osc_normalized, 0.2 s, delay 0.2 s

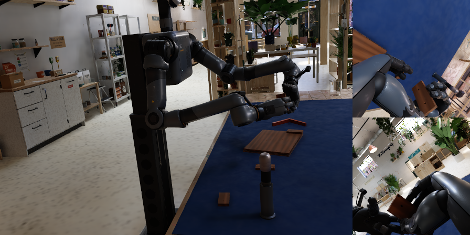R 572 -181 252, 30 94 -15, 94 -26 22, 32, tips 17 22 124, 26 71 125, 6 71 124, -14 43 56. L 599 -109 256, -36 -93 10, -22 19 96, 93, tips 16 8 123, 29 -102 125, 6 -102 125, -13 -41 67. Base. Camera 549 -1536 576, -30 92 -25, 95 28 -11

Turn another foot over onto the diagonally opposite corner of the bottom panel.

[0.005, 0.008, 0.007, 0.005, -0.011, -0.002, 0.64, 0.000, 0.000, 0.000, 0.000, 0.000, 0.000, 0.000, 0.000, 0.000, 0.000, 0.000, 0.000, 0.000, 0.000, 0.000, 0.000, 0.000, 0.000, -0.94, 0.000, 0.000, 0.000, 0.000, 0.000, 0.000, 0.000, 0.000, 0.000, 0.000, 0.000, 0.000, 0.000, 0.000, 0.000]
